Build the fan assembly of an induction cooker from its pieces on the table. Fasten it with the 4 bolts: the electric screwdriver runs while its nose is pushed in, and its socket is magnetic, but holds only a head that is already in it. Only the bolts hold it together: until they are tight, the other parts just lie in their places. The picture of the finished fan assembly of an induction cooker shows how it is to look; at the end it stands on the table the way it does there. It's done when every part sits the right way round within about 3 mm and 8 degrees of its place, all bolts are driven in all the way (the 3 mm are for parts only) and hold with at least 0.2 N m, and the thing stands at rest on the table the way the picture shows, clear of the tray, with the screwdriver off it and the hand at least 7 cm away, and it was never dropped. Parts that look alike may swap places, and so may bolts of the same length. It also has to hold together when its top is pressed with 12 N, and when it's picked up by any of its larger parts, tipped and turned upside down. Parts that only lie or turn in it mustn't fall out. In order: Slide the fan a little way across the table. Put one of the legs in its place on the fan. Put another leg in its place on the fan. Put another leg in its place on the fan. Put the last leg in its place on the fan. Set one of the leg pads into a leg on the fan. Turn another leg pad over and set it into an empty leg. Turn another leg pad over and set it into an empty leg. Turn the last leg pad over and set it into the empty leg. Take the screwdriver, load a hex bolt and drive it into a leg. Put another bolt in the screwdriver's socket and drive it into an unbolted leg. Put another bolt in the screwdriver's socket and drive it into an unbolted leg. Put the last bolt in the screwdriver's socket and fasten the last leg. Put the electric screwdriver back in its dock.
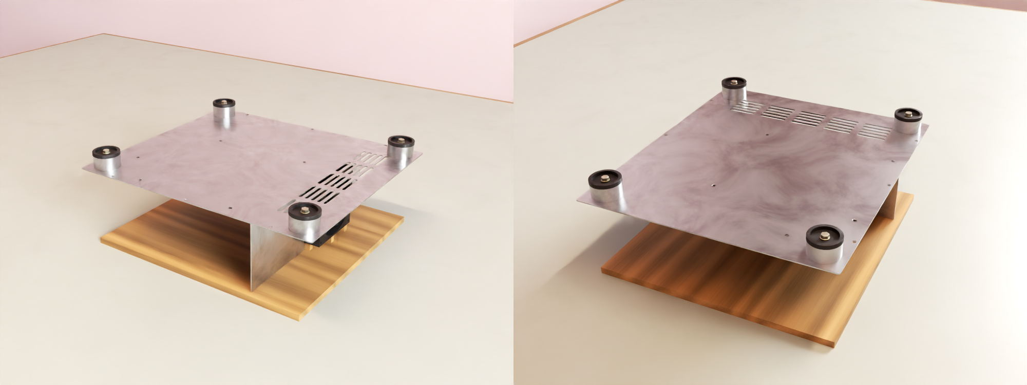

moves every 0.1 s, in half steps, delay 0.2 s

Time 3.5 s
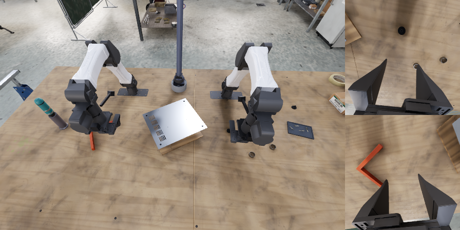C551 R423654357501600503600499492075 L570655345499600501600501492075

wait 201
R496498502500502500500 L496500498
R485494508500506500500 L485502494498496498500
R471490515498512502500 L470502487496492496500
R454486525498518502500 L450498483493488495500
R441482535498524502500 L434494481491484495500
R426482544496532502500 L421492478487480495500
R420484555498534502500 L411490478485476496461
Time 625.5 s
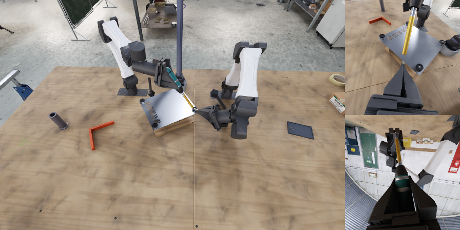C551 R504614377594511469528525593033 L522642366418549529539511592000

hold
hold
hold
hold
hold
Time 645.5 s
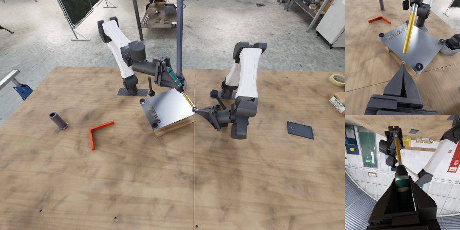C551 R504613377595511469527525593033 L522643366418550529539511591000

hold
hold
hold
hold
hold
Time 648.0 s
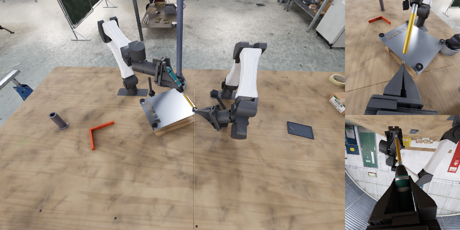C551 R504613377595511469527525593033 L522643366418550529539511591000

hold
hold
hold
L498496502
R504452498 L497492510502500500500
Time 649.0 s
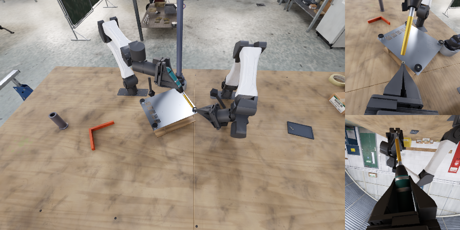C551 R504614378594511469528525593033 L522641368418550529540511591000

R504458500487498489500 L495486509502500502500
R504464500487498491500 L495484507502500504500
R504472498489500493500 L493482507503500506500
R502474496491500495500 L493482507501500506500
R502474496 L495484507499500506500
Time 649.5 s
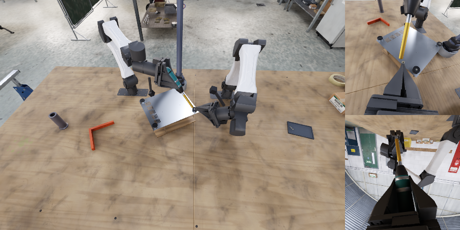C551 R504614378594512469527524593033 L521639369418549530540511591000

hold
L494492503500500504500
L494494499
L493494495
L493496495
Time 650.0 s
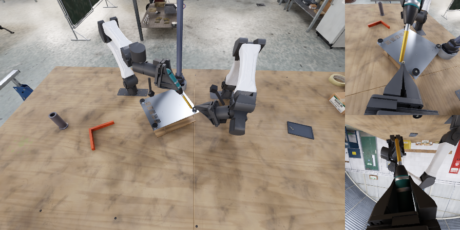C551 R504616378594514469527523593033 L520638370417547530539512591000

L494496497
L496496500
L497496506498500504500
L497498506
L496498504500500502500
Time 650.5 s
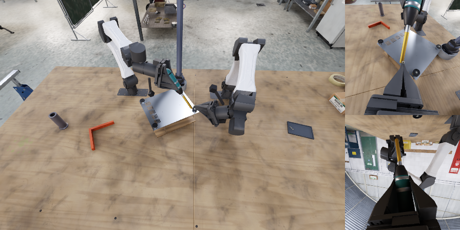C551 R504616378594514469527523593033 L520638370417547530540512591000

L494496499502500502500
L491496495
L493498495
L496500496500500500500
L498502500498500496500
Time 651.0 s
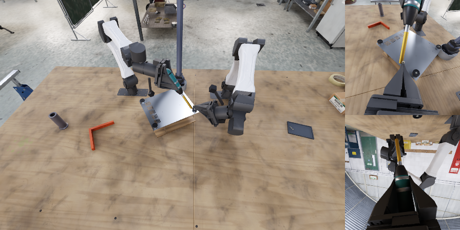C551 R504616378594514469527523593033 L519638370417546530540512591000

R506458495 L498500502495498492500
R508456495485500490500 L500498502491498487500
R508450495485500488500 L500494502488498479500
R508446497484502484500 L500492502489496475500
R510440499488506479500 L498490500487496475500
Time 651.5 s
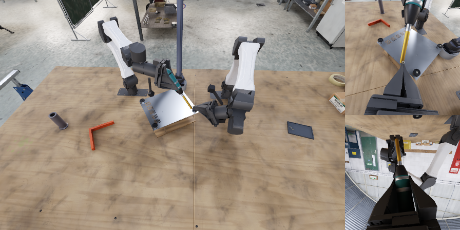C551 R504616378594514469528523593033 L519638370419552528539512591000

R508436501491510477500 L498490498488496479500
R504432502495516472500 L498492498490498481500
R502430502499520470500 L500492498493498487500
R504432500500524468500
R504432500504526465500
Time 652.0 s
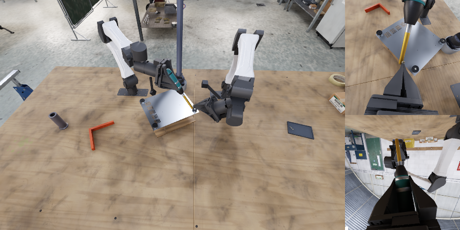C551 R504615378591511460538513591033 L519638370430567522539510592000

R504432500506528465500 L498494502
R504430500508528465500 L498496502
R504432500508528465500
R504434500510528465500
R504436500510528465500
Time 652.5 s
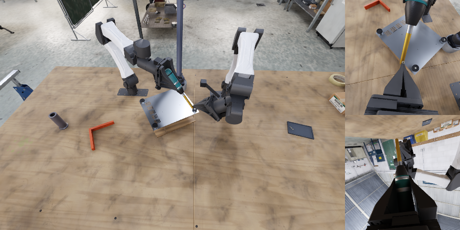C551 R504615378580510441560491580033 L519638370430568521538511592000

R504436500510528465500
R506434497510530465500
R508430497512530462500
R510428495512530462500
R510430495510528463500 L500500502
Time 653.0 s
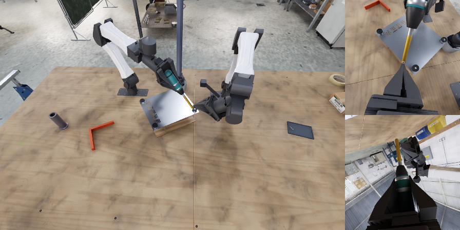C551 R504617378564515425575469558033 L519638370430568521538511592000

R510432495510528465500
R510428495506522465500 L502504500
R507418493497514468500 L506510497497500494500
R507410491486508467500 L510516497497500490500
R507400493482504466500 L511520495497500488500
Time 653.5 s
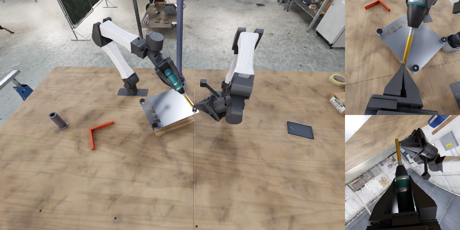C551 R503616378548521415581452534033 L519638370430568521538511592000

R510396495482504464500 L511520495497500490500
R510396495
hold
hold
R512396497
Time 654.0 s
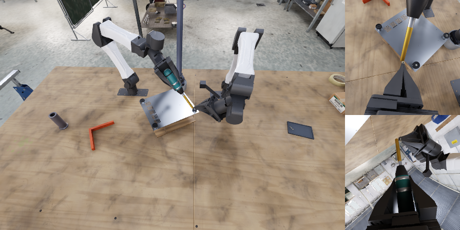C551 R503615377546521414582452532033 L521640369433572519538511592000

hold
hold
hold
hold
hold
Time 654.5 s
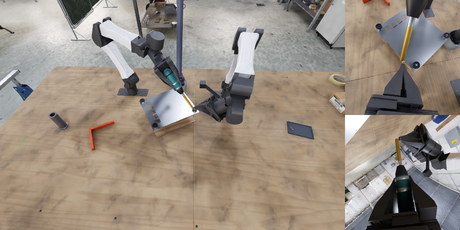C551 R503615377546521414582452532033 L521640369433572519538511592000

hold
hold
hold
hold
hold
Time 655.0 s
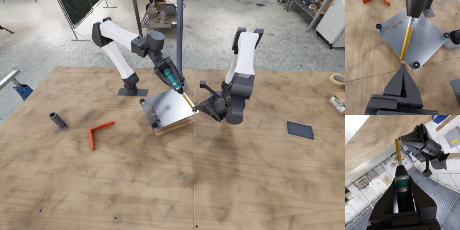C551 R503615377546521414582452532033 L521640369433572519538511592000

hold
hold
hold
hold
hold
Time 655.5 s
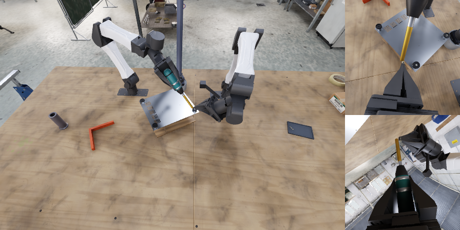C551 R503615377546521414582452532033 L521640369433572519538511592000

hold
hold
hold
hold
hold
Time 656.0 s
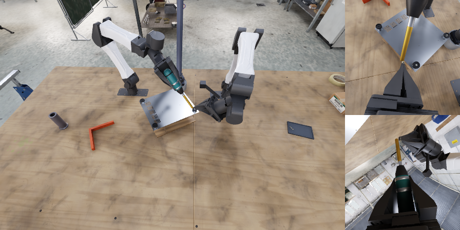C551 R503615377546521413582452532033 L521640369433572519538511592000

hold
hold
hold
hold
hold
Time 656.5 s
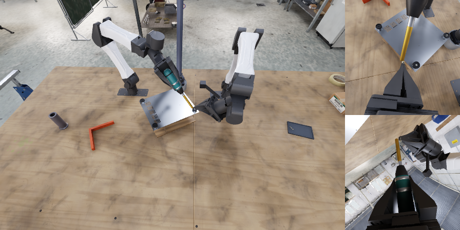C551 R503615377546521413582452532033 L521640369433572519538511592000

hold
hold
hold
R512404497484500468500 L504508500
R510426497487500475500 L502504500500500498500
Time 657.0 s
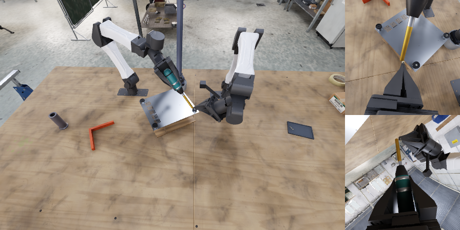C551 R503615377546521413582452532033 L521640369433572519538511592000

R508444497490498481500 L504502500500500502500
R506444497488496483500 L508508497502500504500
R506442499486492485500 L508514497507502509500
R508442495485488488500 L506516495510504515500
R509444491481484492500 L503514494512504521500
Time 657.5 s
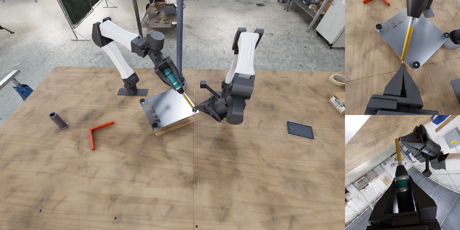C551 R503615377547521414582453534033 L521640369432571520539511592000

R513448489477478496500 L503508494513502525500
R515450488474474499500 L503504494513502525500
R515450488472472501500 L501502494510500521500
R513450491472472501500 L501502494510500517500
R513448491470472499500 L501502494507498513500
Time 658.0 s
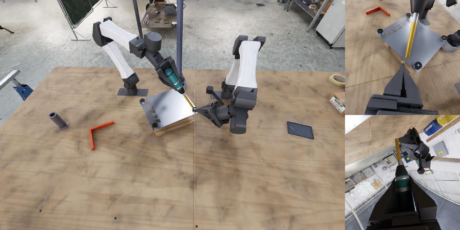C551 R504615377560521423578465551033 L522642367422557527539511591000

R511446489468472498500 L504502496505498510500
R509444489466472498500 L504500496503500508500
R507444491464474498500
R509444491462474498500
R507444493462472498500 L500500496502498504500
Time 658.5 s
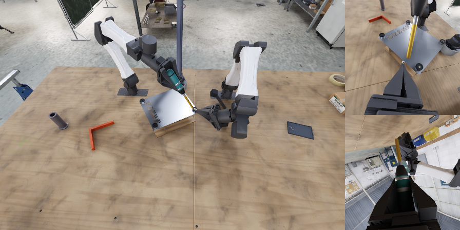C551 R505615377575519437566483573033 L523642366418550529539511592000

R505444493461472496500
R505442493459474494500
R503442494459476494500 L502500496500498500500
R502442496461476494500 L500498496
R502444496463478494500
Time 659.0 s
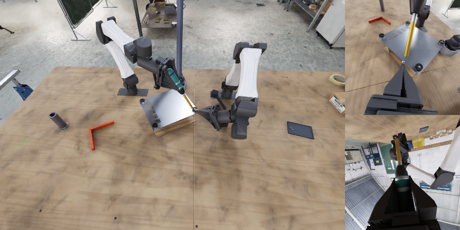C551 R505615377586515452548503588033 L522642366418549529539511592000

R502446496463482492500 L502498498498500500500
R502446496465484492500
R502446496469486489500
R502446496471488489500
R502446496473492489500
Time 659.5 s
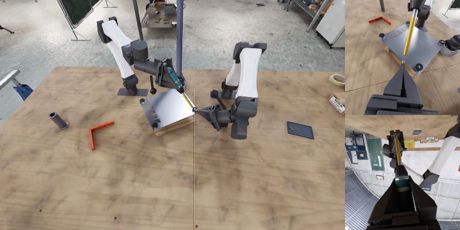C551 R504614377593513464533519592033 L522642366418549529538510592000

R501450494477494490500 L500498498
R501452494479496488500
R502452496479496488500
hold
R504450498481496490500
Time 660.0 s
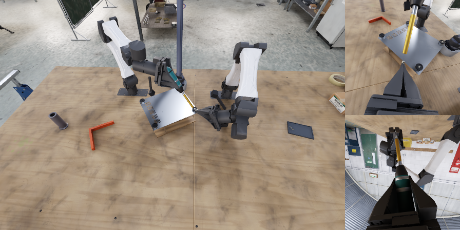C551 R504613377594511468528524593033 L522642366418549529539510592000

hold
R502450496
hold
hold
R504450496
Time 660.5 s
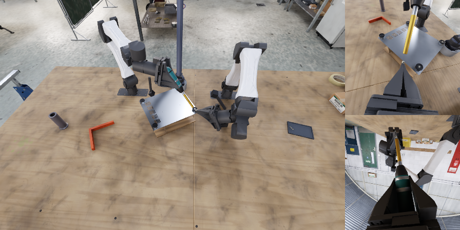C551 R504613377595511469527526593033 L522642366418549529538510592000

hold
hold
hold
hold
hold
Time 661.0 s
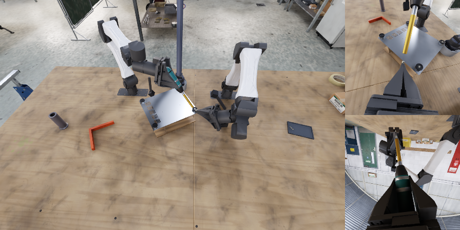C551 R504613377594511469527526593033 L522642366418549529538510592000

hold
hold
hold
hold
hold
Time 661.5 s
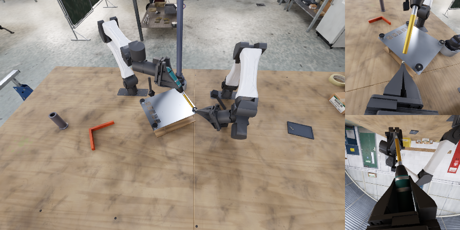C551 R504613377594511469527526593033 L522642366418549529538510592000

hold
hold
hold
hold
hold
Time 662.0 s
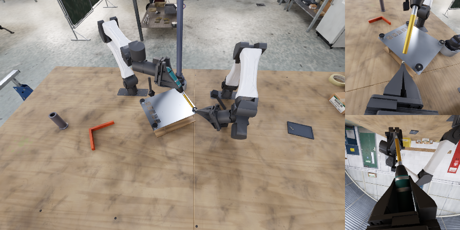C551 R504613377594511469527526593033 L522642366418549529538510592000

hold
hold
hold
hold
hold
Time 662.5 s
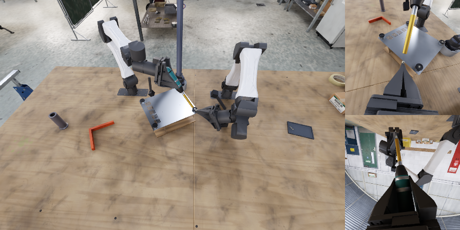C551 R504613377594511469527526593033 L522642366418549529538510592000

hold
hold
hold
hold
hold
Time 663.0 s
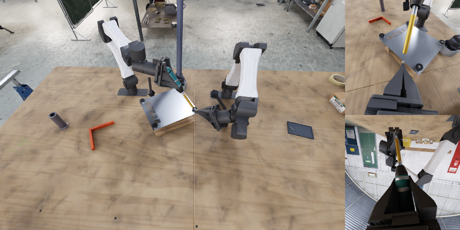C551 R504613377594511469527526593033 L522642366418549529538510592000

hold
hold
hold
hold
hold
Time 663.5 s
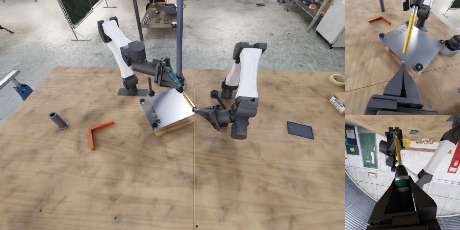C551 R504613377594511469527526593033 L522642366418549529538510592000

hold
hold
hold
hold
hold
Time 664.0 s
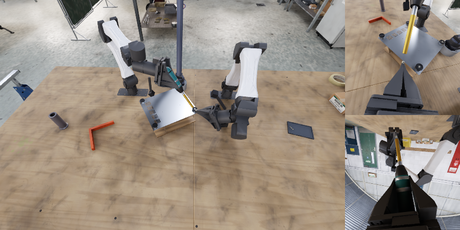C551 R504613377594511469527525593033 L522642366418549529538510592000

hold
hold
hold
hold
hold
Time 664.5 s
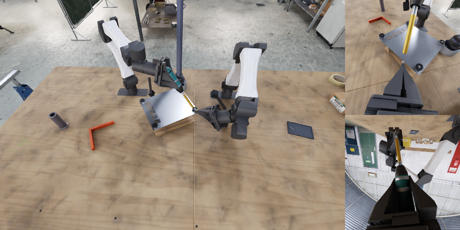C551 R504613377594511469527525593033 L522642366418549529538510592000

hold
hold
hold
hold
hold
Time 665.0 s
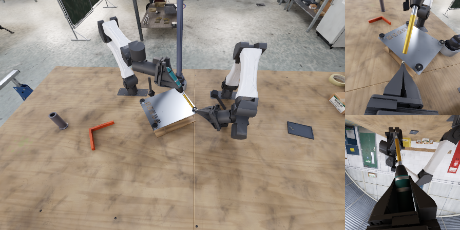C551 R504613377594511469527525593033 L522642366418549529538510592000

hold
hold
hold
hold
hold
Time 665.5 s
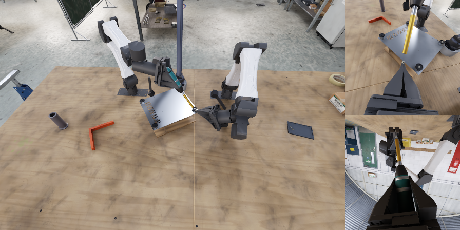C551 R504613377594511469527525593033 L522642366418549529538510592000

hold
hold
hold
hold
hold
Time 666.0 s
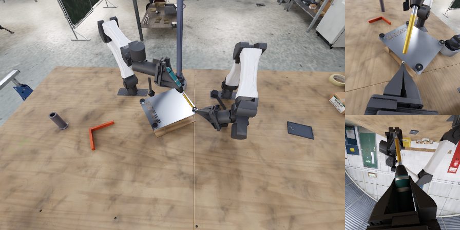C551 R504613377594511469527525593033 L522642366418549529538510592000

hold
hold
hold
hold
hold
